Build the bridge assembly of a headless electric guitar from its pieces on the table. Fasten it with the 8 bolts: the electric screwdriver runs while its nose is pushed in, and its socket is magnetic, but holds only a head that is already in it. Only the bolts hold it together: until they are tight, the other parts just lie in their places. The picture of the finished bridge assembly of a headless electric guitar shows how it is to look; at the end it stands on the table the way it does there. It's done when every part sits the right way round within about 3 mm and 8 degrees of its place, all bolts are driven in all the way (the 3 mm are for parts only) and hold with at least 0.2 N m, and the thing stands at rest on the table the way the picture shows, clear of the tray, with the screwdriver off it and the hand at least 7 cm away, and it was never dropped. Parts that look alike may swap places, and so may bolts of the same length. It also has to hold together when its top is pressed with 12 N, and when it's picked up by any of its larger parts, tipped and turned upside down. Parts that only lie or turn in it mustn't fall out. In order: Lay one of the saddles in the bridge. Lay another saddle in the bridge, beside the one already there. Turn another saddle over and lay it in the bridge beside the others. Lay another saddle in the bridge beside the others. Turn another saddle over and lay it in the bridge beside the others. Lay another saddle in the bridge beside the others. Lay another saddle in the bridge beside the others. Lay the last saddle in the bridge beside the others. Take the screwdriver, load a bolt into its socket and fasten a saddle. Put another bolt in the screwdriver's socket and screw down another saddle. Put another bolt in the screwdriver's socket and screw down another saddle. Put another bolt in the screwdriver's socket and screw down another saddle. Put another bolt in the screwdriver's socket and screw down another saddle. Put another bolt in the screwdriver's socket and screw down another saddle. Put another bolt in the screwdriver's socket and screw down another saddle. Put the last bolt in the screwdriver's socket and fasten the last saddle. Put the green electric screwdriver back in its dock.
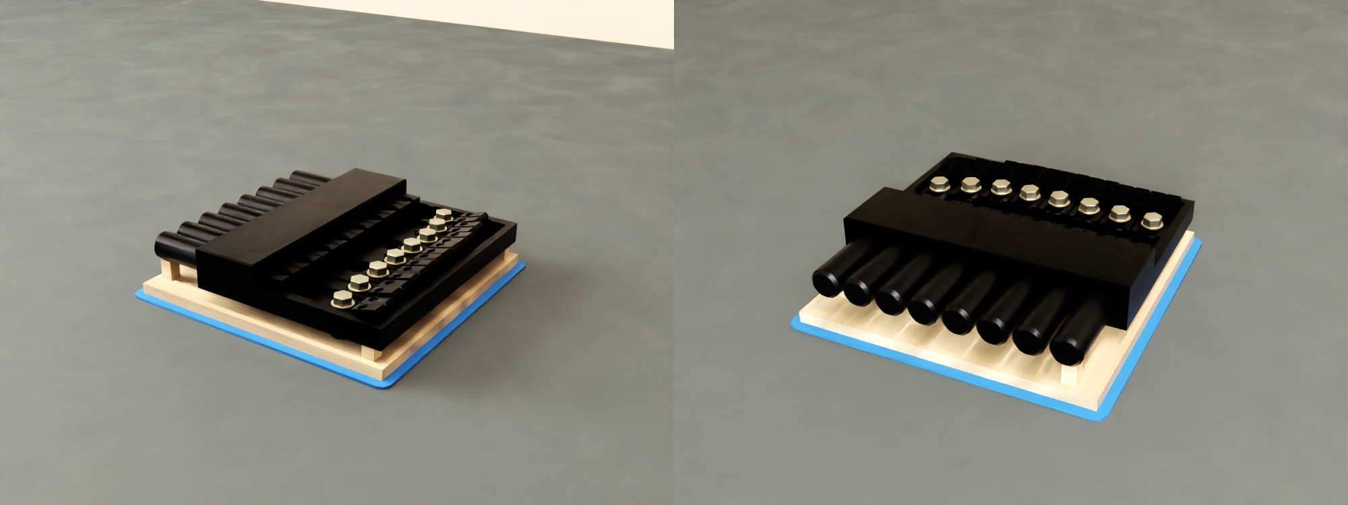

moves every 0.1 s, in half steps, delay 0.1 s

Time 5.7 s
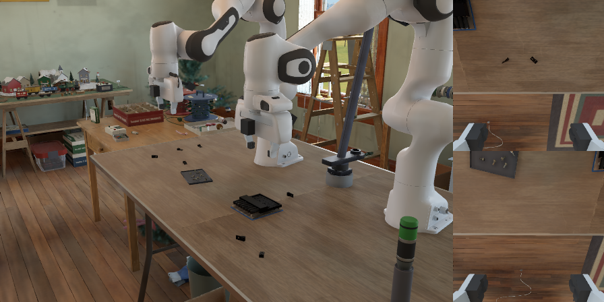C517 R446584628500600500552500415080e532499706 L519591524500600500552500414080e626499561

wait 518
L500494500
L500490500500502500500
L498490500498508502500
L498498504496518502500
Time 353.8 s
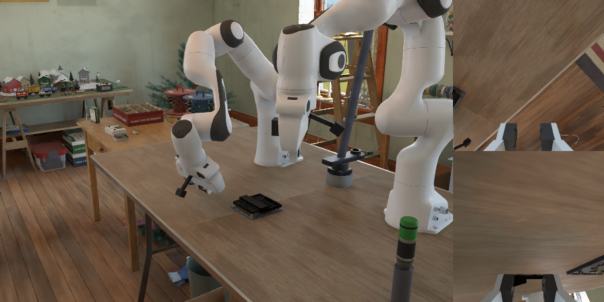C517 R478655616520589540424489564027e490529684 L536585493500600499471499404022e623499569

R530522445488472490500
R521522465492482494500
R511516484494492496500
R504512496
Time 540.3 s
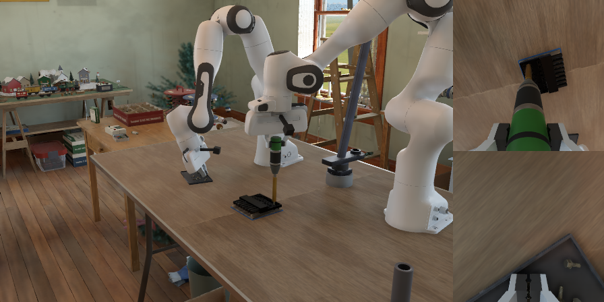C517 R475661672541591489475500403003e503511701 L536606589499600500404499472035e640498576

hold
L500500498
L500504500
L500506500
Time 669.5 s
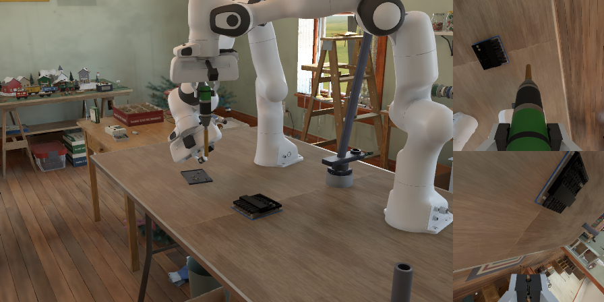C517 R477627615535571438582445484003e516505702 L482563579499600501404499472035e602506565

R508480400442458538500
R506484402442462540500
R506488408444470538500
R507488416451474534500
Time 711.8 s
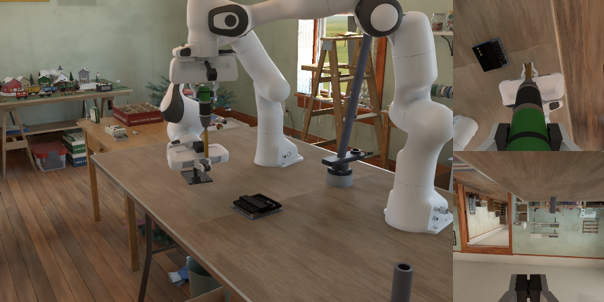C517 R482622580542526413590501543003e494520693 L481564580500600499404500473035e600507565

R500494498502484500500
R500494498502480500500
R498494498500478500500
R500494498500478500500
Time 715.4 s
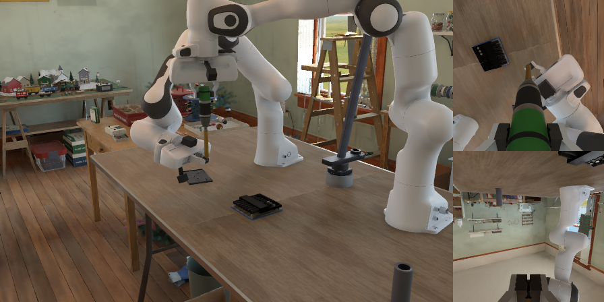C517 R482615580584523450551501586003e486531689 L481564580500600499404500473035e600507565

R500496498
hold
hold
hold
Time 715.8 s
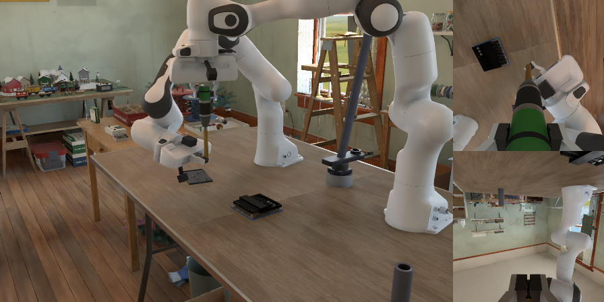C517 R481615579583523449553501585003e486530689 L481564580500600499404500473035e601507565

hold
Re487508514
hold
hold
hold
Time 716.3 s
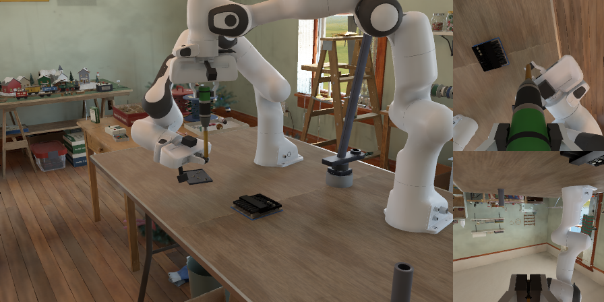C517 R481615579583523449552501585003e485531691 L481564580500600499404500473035e601507565

hold
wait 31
R500500500500500500514
R500500500500500500509
hold
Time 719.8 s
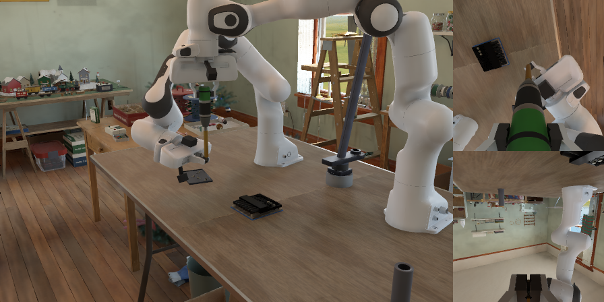C517 R481615579583523449553501585010e485531691 L481564580500600499404500473035e601507565

hold
hold
hold
R498500502
R492502506
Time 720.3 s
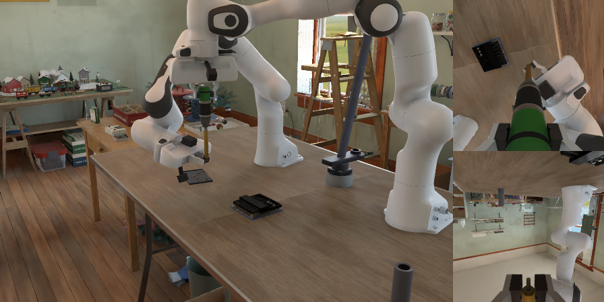C517 R481614579583523449553501585012e485531691 L481564580500600499404500473035e600507565

R484504509502500500500
R479508519510502498500 L502496502
R479514531520504497503 L506494504
R482520545534510493500 L518500509
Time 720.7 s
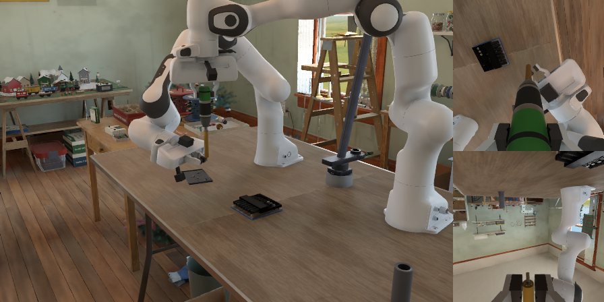C517 R478616582582525449553496584012e484531691 L482564580500600499404500473035e601507565

R486524553548514490500 L531512513
R489530562560520490494 L547528520
R495534566571524489500 L561542523
R499532568573528489500 L571556525
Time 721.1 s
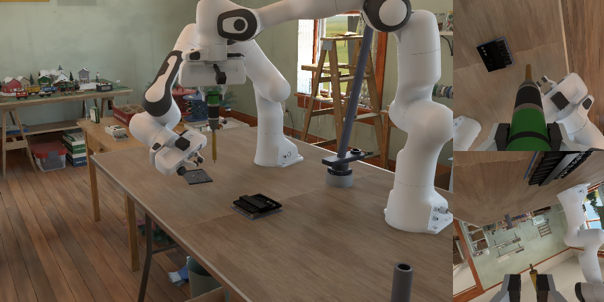C517 R475621594578538451562462569015e488526693 L489568583500600499404499473035e606504566

R499530570572532491500 L577564525
R499530570570536493500 L579566529
R497530568568538493500 L579562533
R495532568566542493500 L579560533500500498500
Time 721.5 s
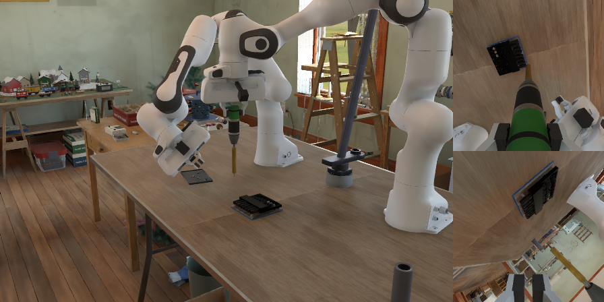C517 R475628609570556456569431523007e497517695 L505582589499600499404499473035e618500568

R495532568564546495500 L579560529
R497532568562548497500 L577560527
R499530570560550498500 L571562525
R497530570558552500500 L559554518
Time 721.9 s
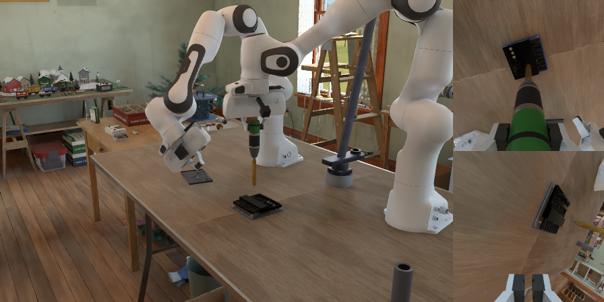C517 R474635624559572463563430466007e505512696 L522595595500600499404499473035e628498571

R495530570556556502500 L546544510
R495530568552558502500 L528530505
R497530568550560504500 L512520504
R499532568548562506500
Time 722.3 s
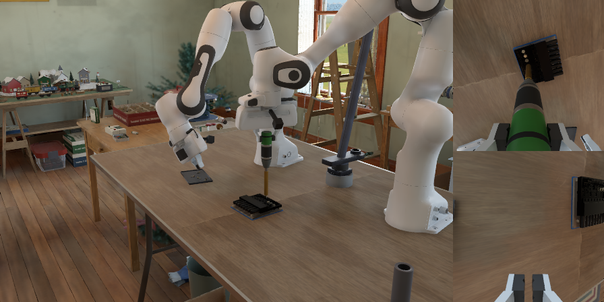C517 R473641638545585472538454420007e511508698 L530604597500600499404500473035e632498571

R499532566546564508500
R497530568542566510500
R497530566538566512500 L500498500
R497532562533562513500
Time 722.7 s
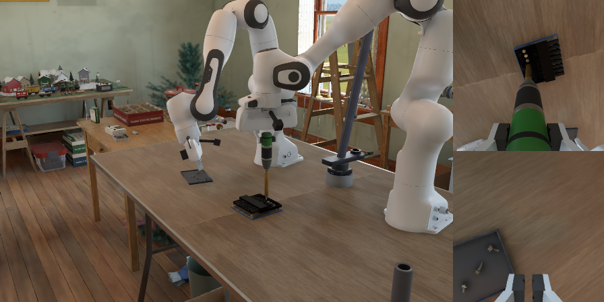C517 R472647653530594483494484402007e515506698 L530605598500600499404500473035e631498571

R498536554527554513500
R496536542520540511500
R497534530512528508500
R497526516506514506500
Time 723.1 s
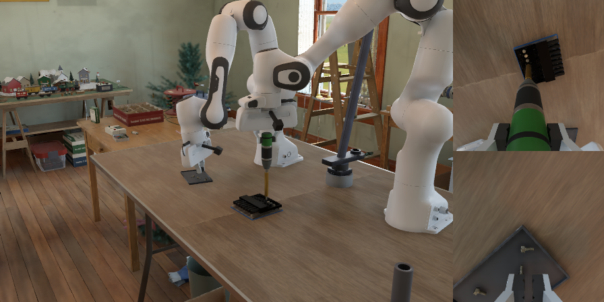C517 R472654663517598491459499409007e515507696 L530605598500600499404500473035e631498571

R500518506504504502500
R500508500
R500504500500500500500
hold
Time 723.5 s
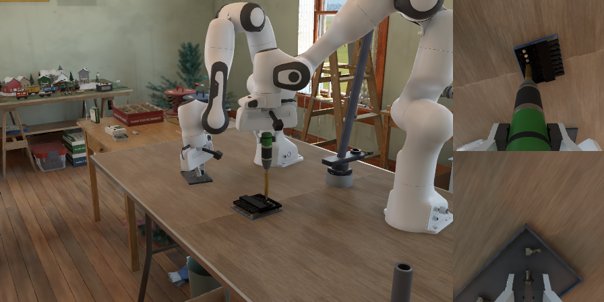C517 R471657664516598492456500410007e512509694 L530605598500600499404500473035e631498571

hold
hold
hold
hold
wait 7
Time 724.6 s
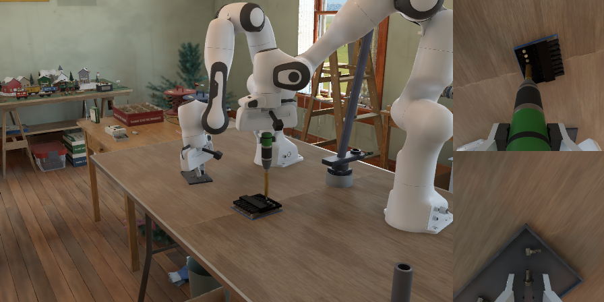C517 R471657664515598492455500410007e512509694 L530605598500600499404500473035e631498571

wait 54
R500502500 L498500502
R500506500 L498504504
R502510500 L498508502
R502514500 L498508502
R500514500 L500508500
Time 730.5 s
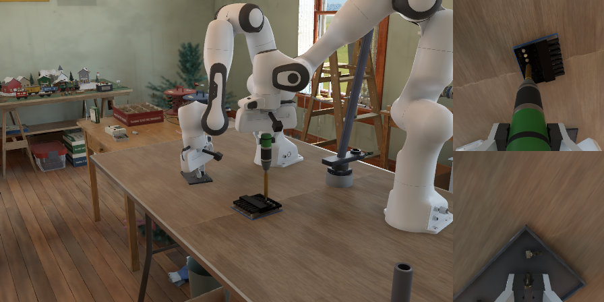C517 R472659664515598492455500410007e510509694 L529607598500600499404500473035e630498571

R500512500 L500506500
R500508500
L500506500
hold
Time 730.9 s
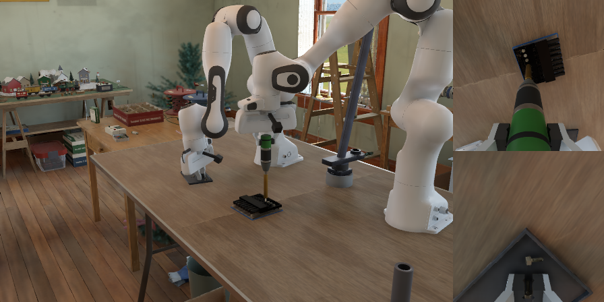C517 R472661664516598492455500410007e508511692 L529607598500600499404500473035e629498571

R498500500500500500493
hold
hold
hold
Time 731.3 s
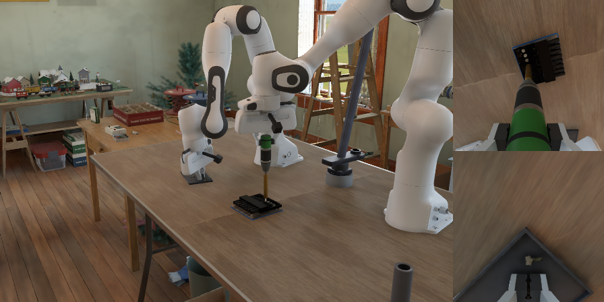C517 R471661664516598492455500410003e508511692 L529607598500600499404500473035e629498571

hold
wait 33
L502502500
L502500500
L502498500
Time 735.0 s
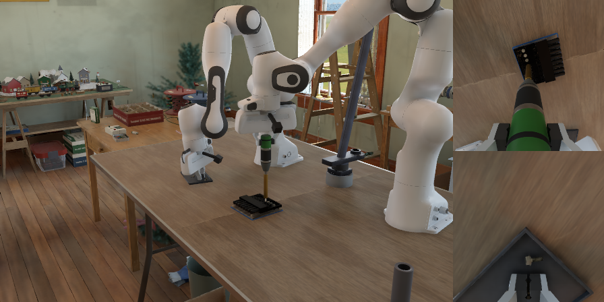C517 R471661664516598492455500410003e508511692 L529607598500600499404500473035e629498571

L500496500
L500494500
L500498500
L500502500
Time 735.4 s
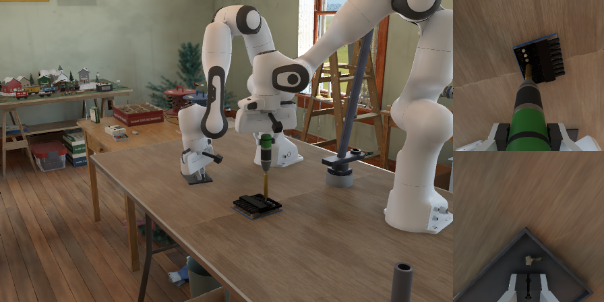C517 R471661664516598492455500410003e508511692 L529607598500600499404500473035e630498571

L500504500
hold
L500502498
hold
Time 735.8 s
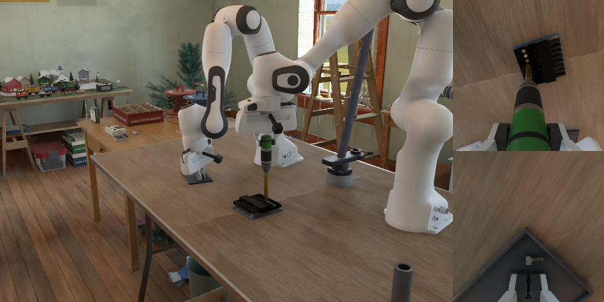C517 R471661664516598492455500410003e508511692 L530608598500600499404500473035e629498571

L500498500500500498500
hold
hold
hold
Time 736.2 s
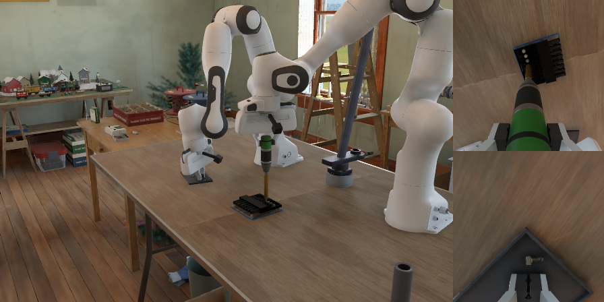C517 R471661664516598492455500410003e508511692 L529608598501600499404501473035e629498571

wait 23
L500500500
hold
L498500500
L498502500
hold
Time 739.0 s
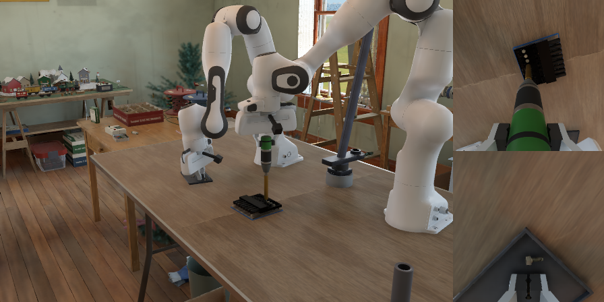C517 R471661664516598492455500410003e508511692 L529608598501600499404501473035e628498571

L500502500
L500502500
hold
L500502500
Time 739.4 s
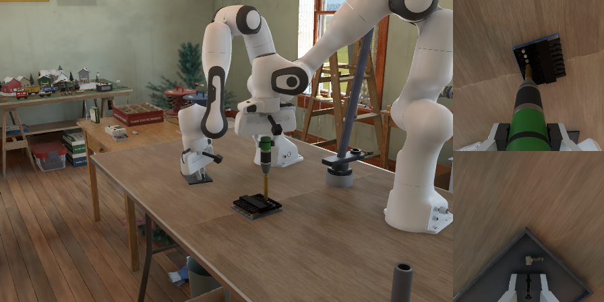C517 R471661664516598492455500410003e508511692 L529609598501600499404501473035e628498571

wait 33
R500498500
R500494500 L500504500
R502484496498498500500 L500508500
R504476490496492500500 L502512500
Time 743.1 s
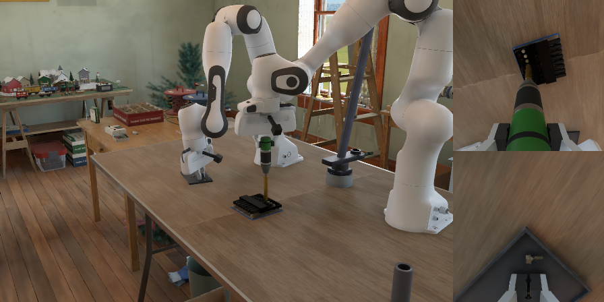C517 R472660664516598492456500410003e508511693 L529609598501600499404501473035e628498571

R503468476490482500500 L502512500
R504464460482468499500 L502510500
R504462442472454501500 L500510500
R505460428464442503500
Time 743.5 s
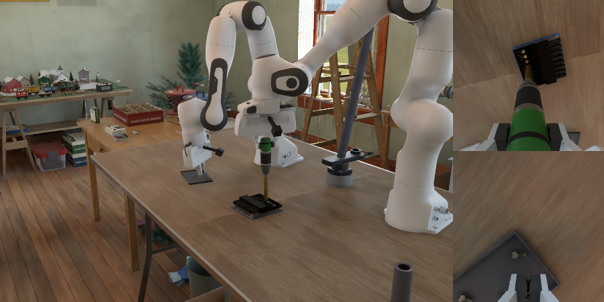C517 R472653658517597485472490404003e513507696 L529610598501600499404501473035e627499571

R505462420458436504500
R505464416456434508500
R507468414453434512500
R512468412451436516500 L502512500
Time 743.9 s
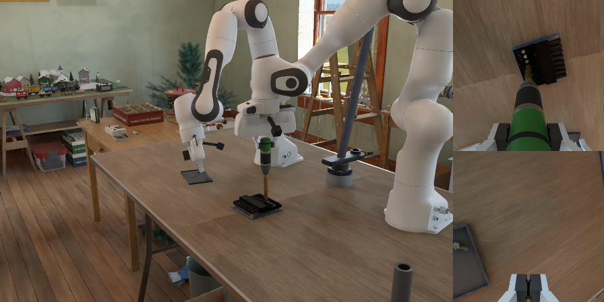C517 R474646641524591466519461410003e514506698 L529610598501600499404501473035e627499571

R512466412449440518500
R510466412449442522500
R510466412449444526500 L502512500
R509464414447446530500
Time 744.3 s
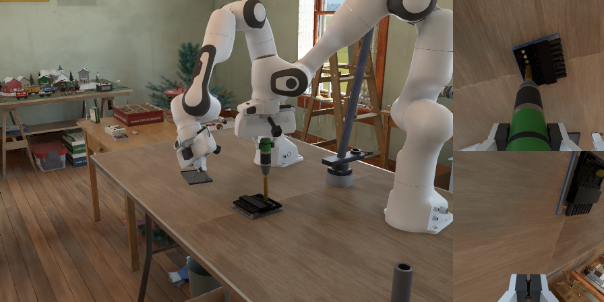C517 R476639623531579448561441447003e512507698 L529610598501600499404501473035e627499571

R507464416447448532500 L500512500
R505464418445452536500 L502514500
R507466418444456538500
R509466418442458540500
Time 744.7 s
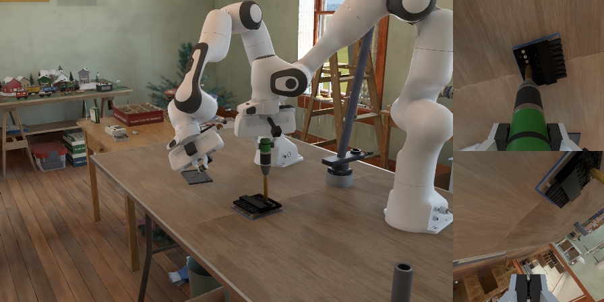C517 R478631605536564432587450498003e508510697 L529610598501600499404501473035e626499571

R509468420444462540500 L502512498
R511470424448468540500
R513472430455476534500 L502512498
R512478442465484527500
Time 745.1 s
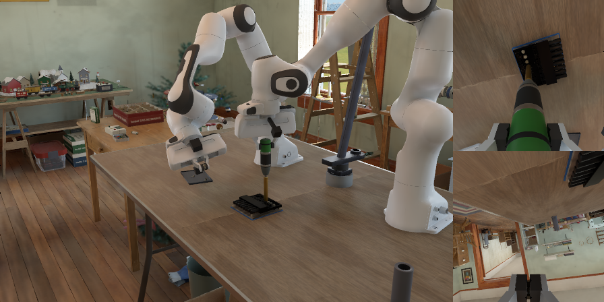C517 R480624589539547421592484536003e502514695 L529611598501600499404501473035e627499571

R510484458477490517500
R507492472490496508500
R503496486
R502500494500500500500
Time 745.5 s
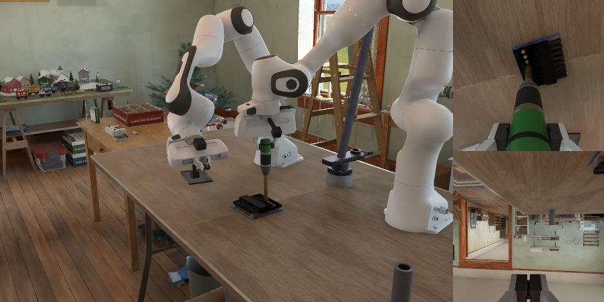C517 R481621581540539417590500543003e499516693 L529611598501600499404501473035e626499571

hold
R500500500
hold
hold
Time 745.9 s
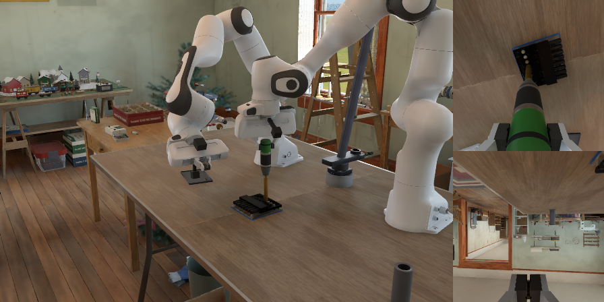C517 R482621580540539417590500543003e499517693 L529611598501600499404501473035e626499571

hold
hold
hold
hold
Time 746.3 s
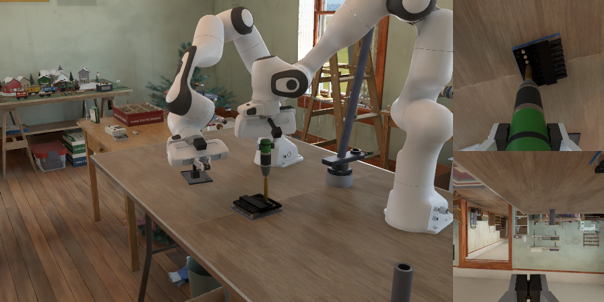C517 R482621580540539417590500543003e499516693 L529611598501600499404501473035e626499571

hold
hold
hold
hold
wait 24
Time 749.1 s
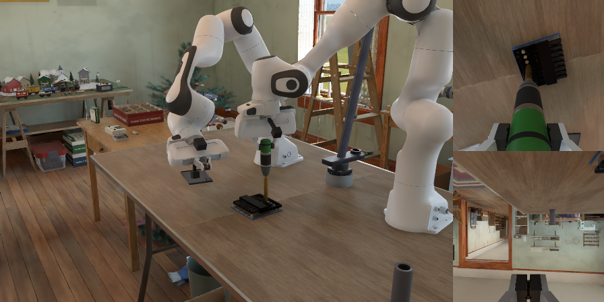C517 R482621580540539417590500543003e499516693 L529611598501600499404501473035e626499571

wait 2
L500506500
L500502502
L500496502
L500486500
L498472498
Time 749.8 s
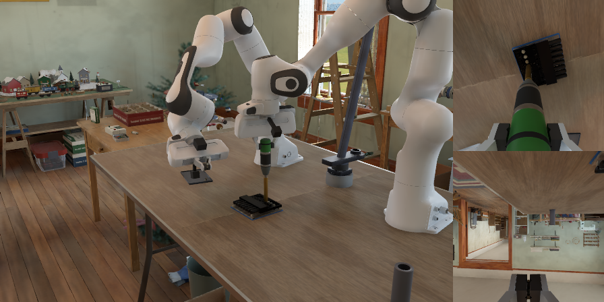C517 R482621580540539417590500543003e499516693 L529610598501600499404501473035e627499571

L488454496
L476438491
L463428484
L451422480
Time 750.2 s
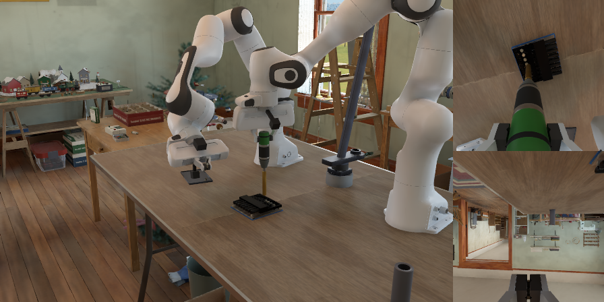C517 R482621580540539417590500543003e499516693 L527602597501600499404501473035e630498571

L441422478
L435428473
L431430471
L427432469
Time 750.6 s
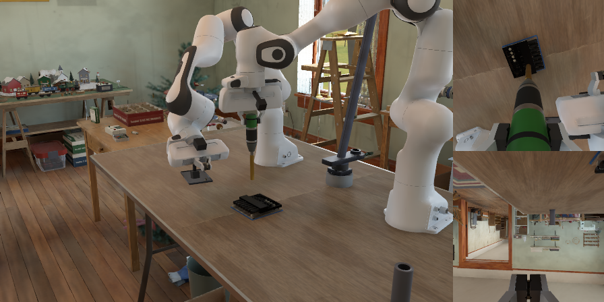C517 R482621580540539417590500543003e499516693 L515587592502600499404501473035e626499570

L425434471
L423436473
L421440475
L419446473500500502500
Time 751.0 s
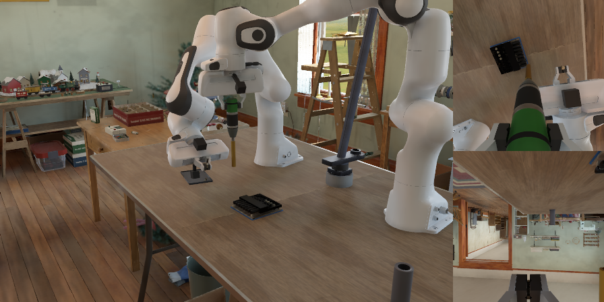C517 R482621580540539417590500543003e499516693 L500573586502600499404501473035e616501568

L427462473
L441476478
L459488484
L474496491
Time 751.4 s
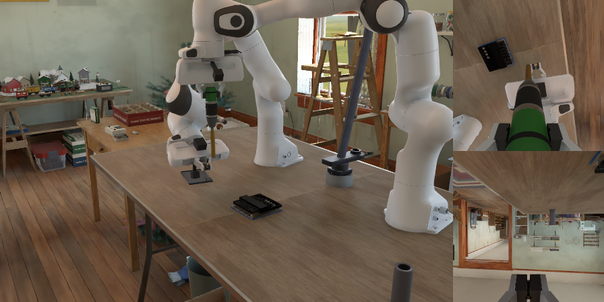C517 R482621580540539417590500543003e499516693 L485564581501600499404501473035e603506566

L488500496
hold
hold
hold
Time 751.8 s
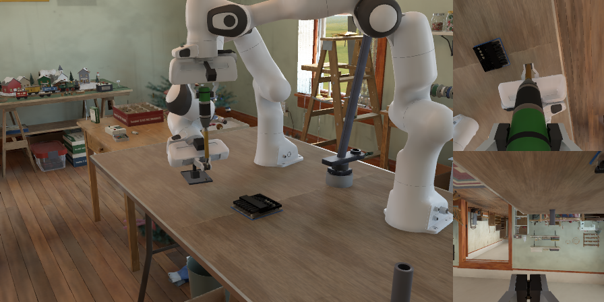C517 R482621580540539417590500543003e499516693 L481564580501600499404501473035e600507565

L500498500
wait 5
L500498500500500502500
hold
hold
hold
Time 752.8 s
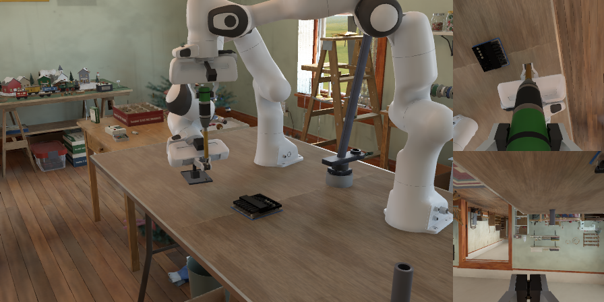C517 R482621580540539417590500543003e499516693 L481564580500600499404500473035e600507565

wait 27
R500500500500494500500
R498498498502490502500
R498496498502484502500
R500496498502480500500
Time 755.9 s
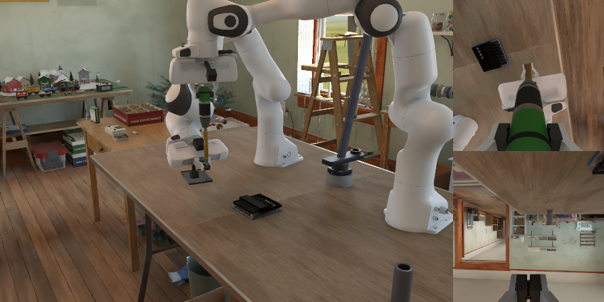C517 R481621580543540419589500547003e499517692 L481564580500600499404500473035e600507565

R500498498502476500500
R500496498500476500500
R500494500498476500500
R500496500498478498500
